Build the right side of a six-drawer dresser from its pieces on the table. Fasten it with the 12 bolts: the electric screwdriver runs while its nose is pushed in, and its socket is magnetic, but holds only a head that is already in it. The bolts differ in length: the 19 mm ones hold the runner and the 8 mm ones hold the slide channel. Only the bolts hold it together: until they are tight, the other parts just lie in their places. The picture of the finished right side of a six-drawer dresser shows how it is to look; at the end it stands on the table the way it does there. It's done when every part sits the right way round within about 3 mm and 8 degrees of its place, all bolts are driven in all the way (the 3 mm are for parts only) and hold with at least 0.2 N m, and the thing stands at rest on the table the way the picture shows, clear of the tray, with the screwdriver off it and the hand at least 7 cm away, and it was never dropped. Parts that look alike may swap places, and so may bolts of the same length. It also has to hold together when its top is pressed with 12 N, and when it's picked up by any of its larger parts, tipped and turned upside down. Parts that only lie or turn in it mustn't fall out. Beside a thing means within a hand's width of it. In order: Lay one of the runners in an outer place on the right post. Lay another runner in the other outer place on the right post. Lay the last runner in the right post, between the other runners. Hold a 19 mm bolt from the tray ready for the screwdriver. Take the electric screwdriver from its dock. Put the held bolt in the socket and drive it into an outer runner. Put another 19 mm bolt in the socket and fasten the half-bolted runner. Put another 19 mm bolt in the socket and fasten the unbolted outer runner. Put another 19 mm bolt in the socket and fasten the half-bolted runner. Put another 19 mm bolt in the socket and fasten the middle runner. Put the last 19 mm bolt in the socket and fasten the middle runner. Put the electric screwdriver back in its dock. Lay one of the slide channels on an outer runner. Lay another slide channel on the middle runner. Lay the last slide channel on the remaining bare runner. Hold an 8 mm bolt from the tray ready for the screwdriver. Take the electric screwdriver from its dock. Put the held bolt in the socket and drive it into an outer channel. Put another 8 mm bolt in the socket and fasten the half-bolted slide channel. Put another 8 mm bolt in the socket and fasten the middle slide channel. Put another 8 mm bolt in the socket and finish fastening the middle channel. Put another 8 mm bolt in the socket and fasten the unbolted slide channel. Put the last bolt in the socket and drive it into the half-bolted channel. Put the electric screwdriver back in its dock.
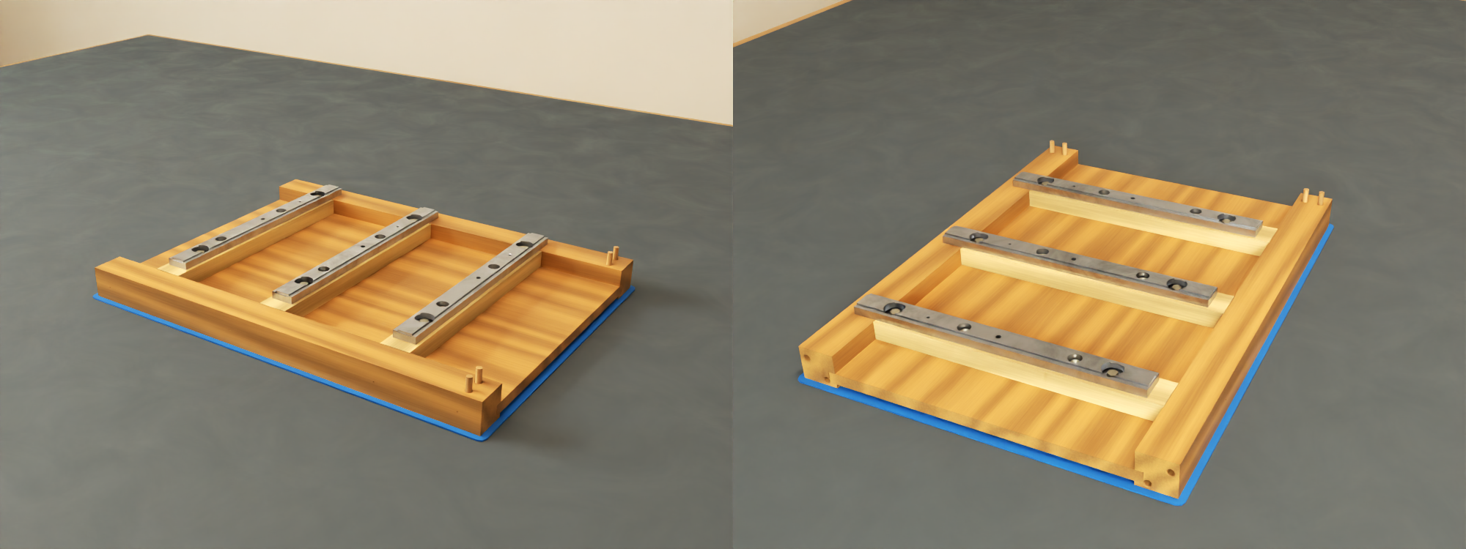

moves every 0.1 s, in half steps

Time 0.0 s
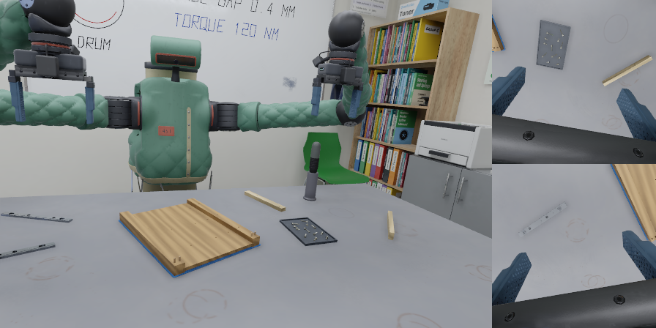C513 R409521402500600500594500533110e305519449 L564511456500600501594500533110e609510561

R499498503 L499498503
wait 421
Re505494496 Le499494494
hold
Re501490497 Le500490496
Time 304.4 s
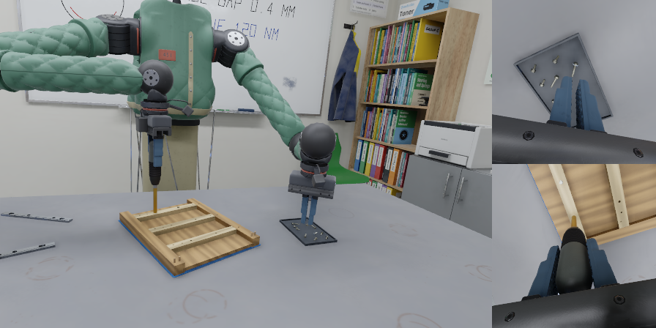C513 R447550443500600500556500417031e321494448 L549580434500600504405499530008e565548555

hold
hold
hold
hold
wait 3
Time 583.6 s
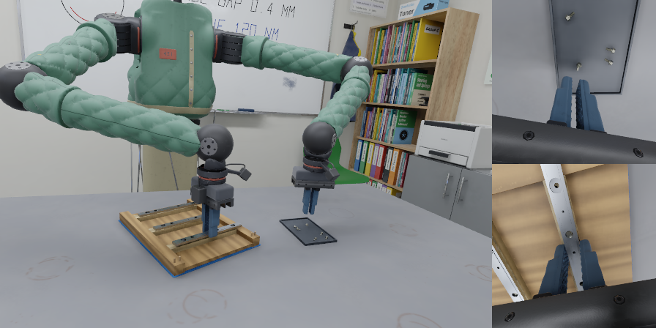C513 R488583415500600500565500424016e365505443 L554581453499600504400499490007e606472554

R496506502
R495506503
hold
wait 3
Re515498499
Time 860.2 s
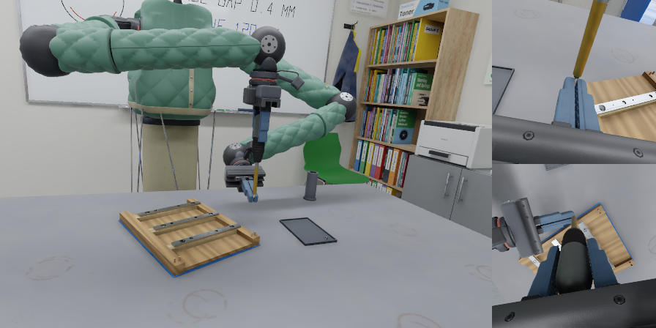C513 R514528435500600500533500406031e387483437 L513567436525531408404500473002e596506553

hold
R496496502
R496498500
R497498499
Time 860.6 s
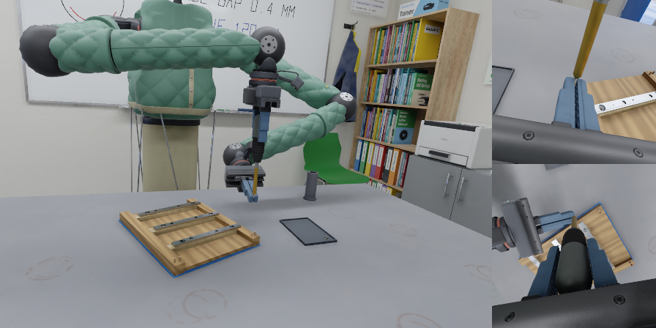C513 R513528435500600500533500406031e387483437 L513568436525531408404500473002e596506553

R498498501
hold
hold
hold
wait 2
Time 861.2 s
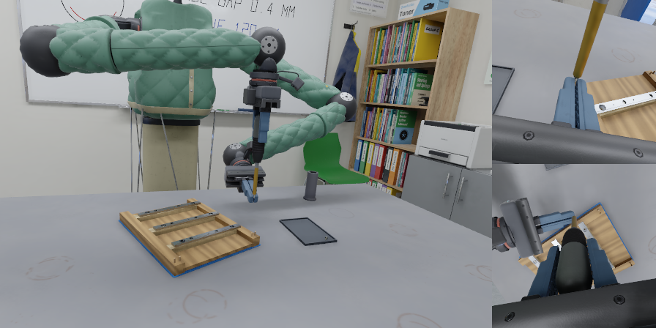C513 R514528435500600500533500406031e387483437 L513568436525531408404500473002e596506553

Re507486497
hold
hold
R497498504
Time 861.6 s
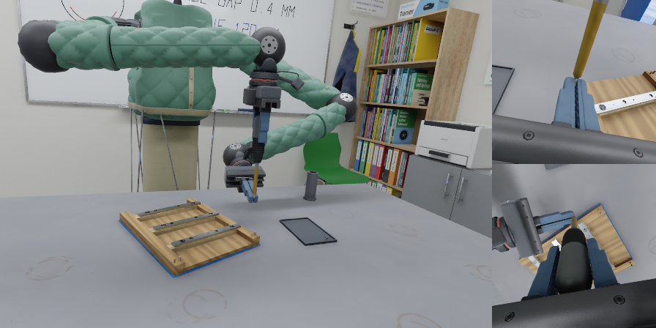C513 R514528435500600500533500406031e387480436 L513568436525531408404500473002e596506553

R496498502
hold
hold
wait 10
R497496504
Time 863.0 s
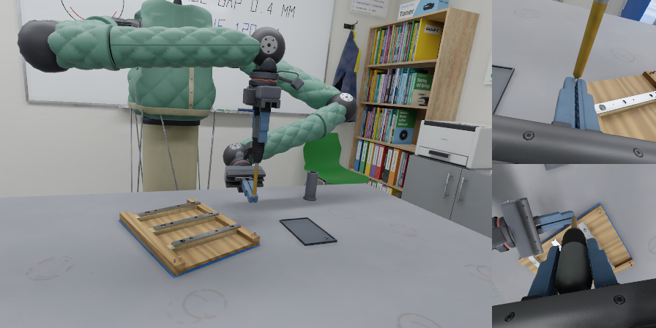C513 R514528435500600500533500406031e387481436 L513568436525531408404500473002e596506553

R497496504500508500500
R497498504500530500500
R498498501502550499500
R498498501502556499500
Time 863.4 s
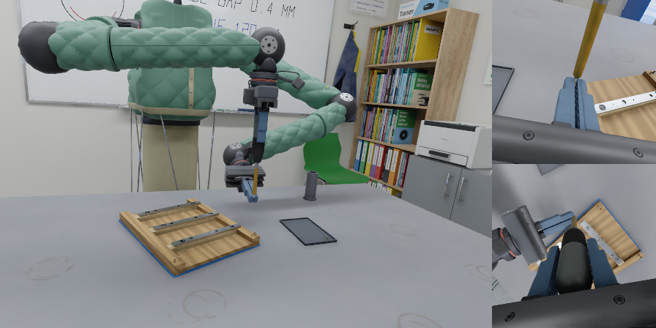C513 R513528435500600500513500401031e387481436 L513568436525531409404500473002e596506553

R496498502500556500500
R497496504500556500500
R496494502502556499500
R498496501502556499500
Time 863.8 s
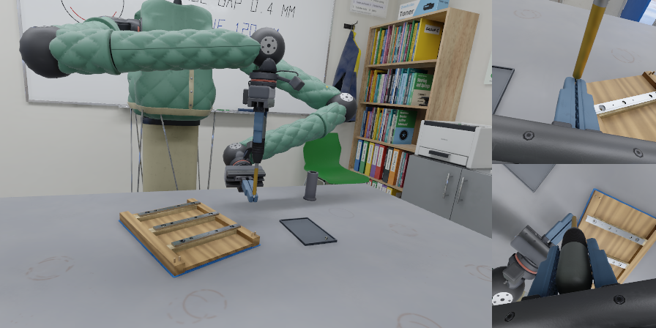C513 R513529435500600500473500404031e387484437 L513567436525531408404500473001e596506553

R498498501500556500500
R498498501500556500500
R496498502500546500500
R496498502500526500500
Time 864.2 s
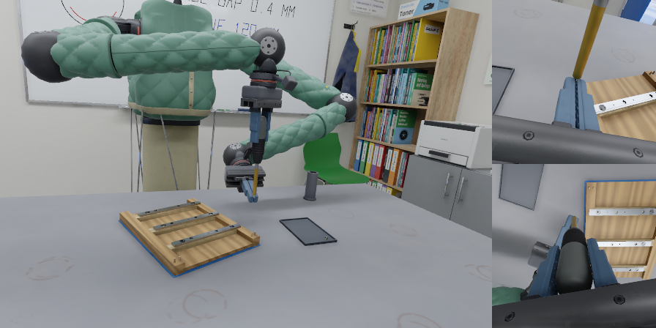C513 R513529435500600500438500422031e387486437 L513568436525531408404500473001e596506553

hold
hold
hold
Re507490501
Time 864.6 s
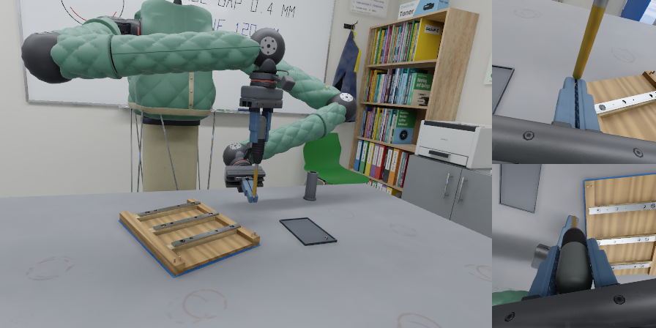C513 R513529435500600500435500424031e387486438 L513568436525531408404500473002e596506553

hold
hold
hold
hold
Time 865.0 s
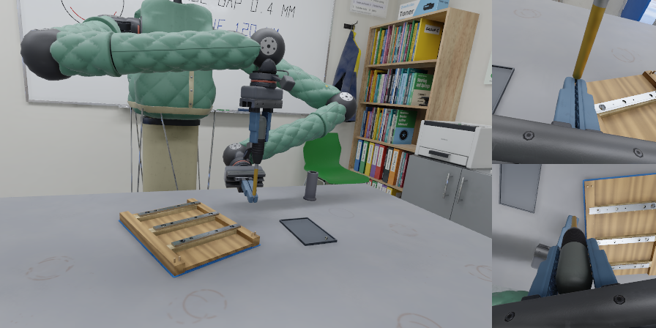C513 R513529435500600500435500424031e387485437 L513568436525531408404500473002e596506553

hold
hold
R497498504
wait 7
R496496502
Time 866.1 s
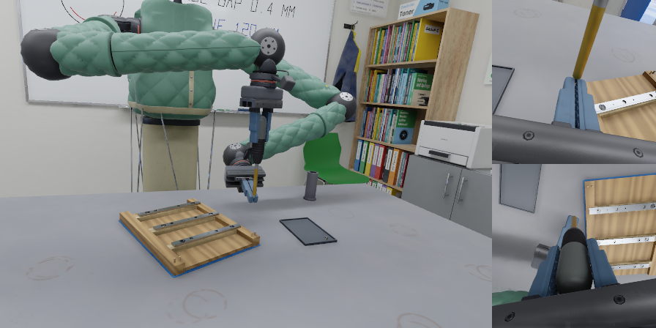C513 R513529435500600500435500424031e387485437 L513568436525531408404500473002e596506553

hold
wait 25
L499496503
L501498502500500500514
L501498502500500500507
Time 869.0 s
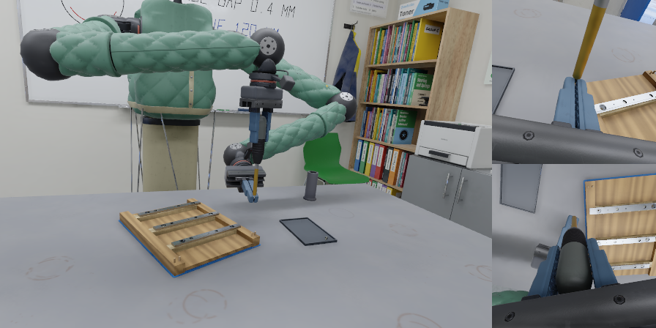C513 R513529435501600500435501424031e387485437 L513568436525531408404500473002e596506553

hold
hold
hold
hold
L495494513499500503500
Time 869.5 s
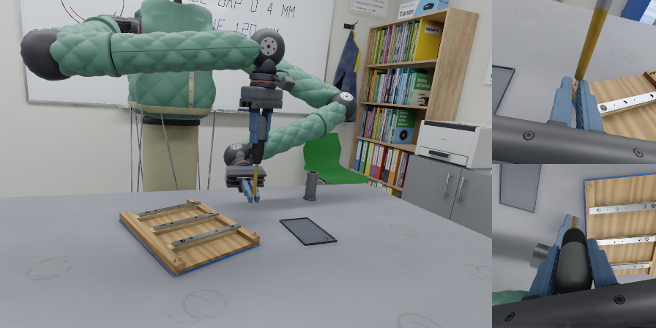C513 R513529435500600500435500424031e387485437 L513568436525531408404500473007e596506554

L492488535501498506500
R497498493 L508490536507490528500
R492504479 L532502511516476561500
R477516471 L554512488522464583500e519492531
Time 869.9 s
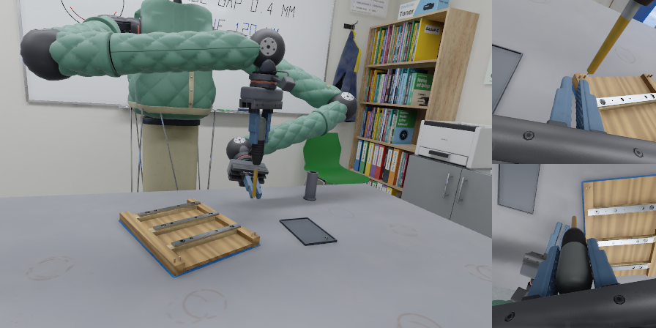C513 R513530433500600500435500424031e387485437 L516567441525542413408480465007e599505560

R456530472 L560514478524456588500
R442540477 L562512477524450584500
R442542481 L563508479527442580500
R457540489 L566510484529436575500
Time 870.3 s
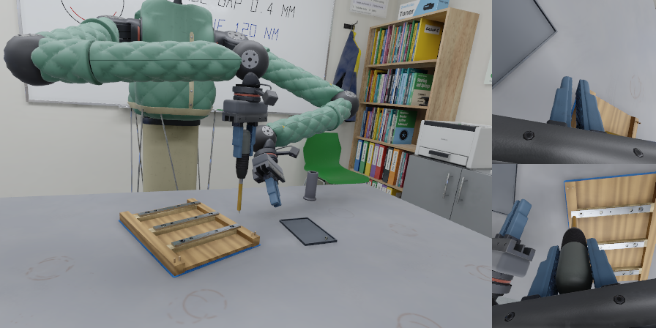C513 R503539428500600500435500424031e376489437 L530571436519570431455444431007e602504565

R478532495 L564508485530432568500
R491520500 L568508485533426564500e491500477
R496506502 L566510484536424556500
L561508484537420549500
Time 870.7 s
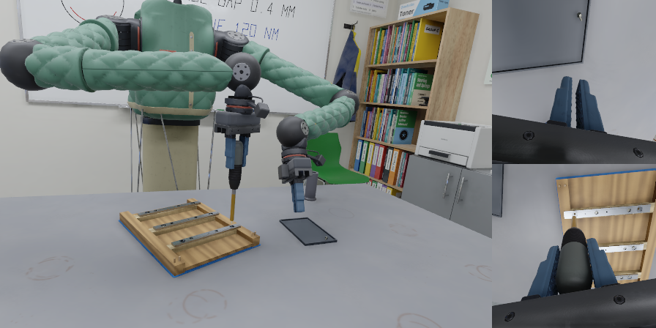C513 R500544427500600500435500424031e374492438 L545573432510591459524458413007e601503564

R496496502 L557508484538418542500
L558508486540414534500
L555508489542414527500e465512435
L540516492533434518500
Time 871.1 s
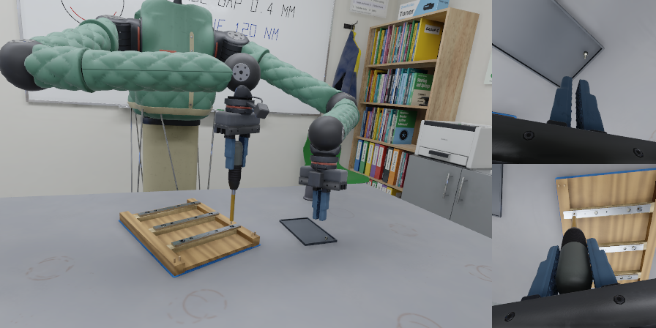C513 R500544427500600500435500424031e373492438 L557576429500600490579494439007e597506554

L525528492517466507500
L508530498
L502512499
L498498501499500498500
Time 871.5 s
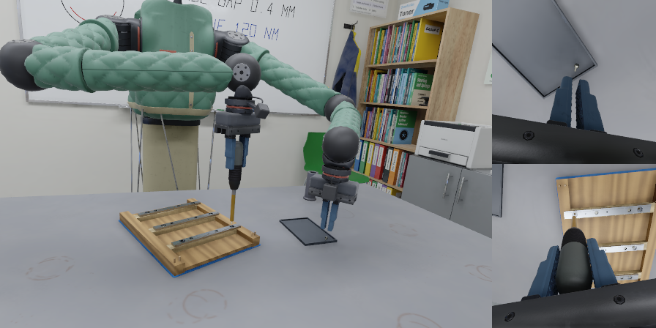C513 R500544427500600500435500424031e373492438 L561581427497600498588501452007e594508551

hold
R497496499
hold
hold
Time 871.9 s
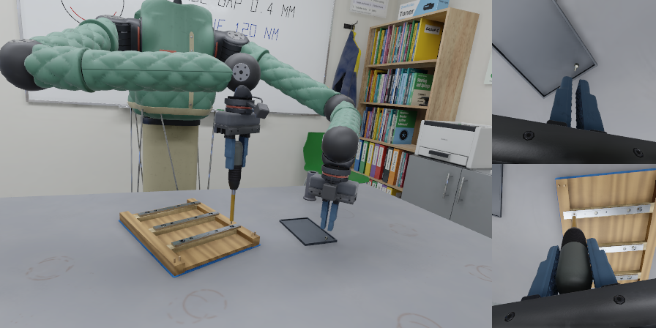C513 R500544427500600500435500424031e373492438 L561581427498600498588501452007e594508551

hold
hold
hold
hold
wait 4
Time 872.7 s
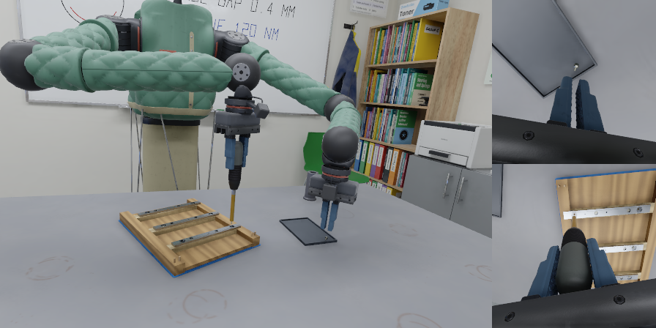C513 R500544427500600500435500424031e373492438 L561581427498600497588501452007e594508551

hold
hold
hold
hold
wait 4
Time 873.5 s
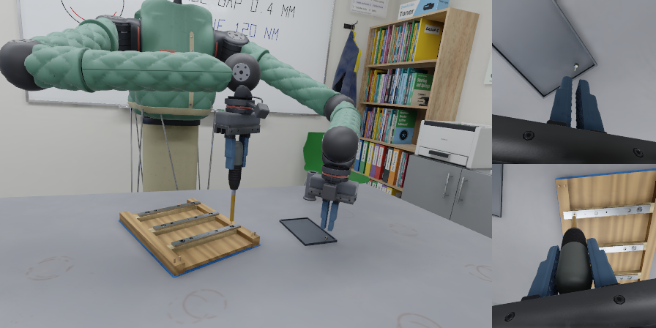C513 R500544427500600500435500424031e373492438 L561581427498600497588501452007e594508551

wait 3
R498496501
R499498498
R499502498
R500508500
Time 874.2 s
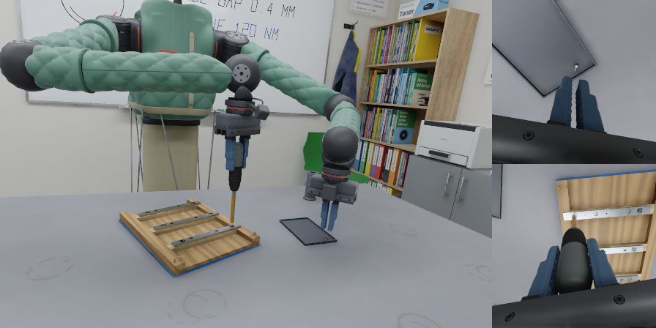C513 R500545426500600500435500424031e374492438 L561581427498600497588501452007e594508551

R498512501
R498508501
R496502502
R497500504
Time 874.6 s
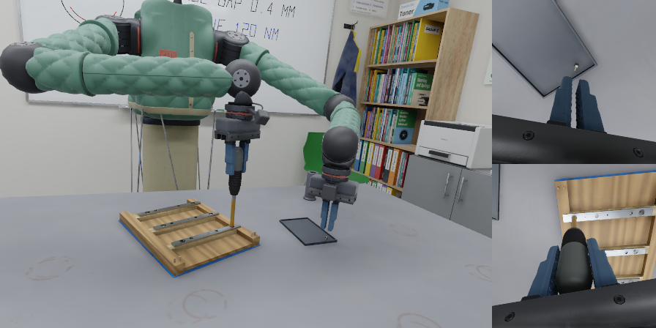C513 R500548426500600500435500424031e374493438 L561581427498600498588501452007e594508551

R497500504
R499498503
hold
R496498502
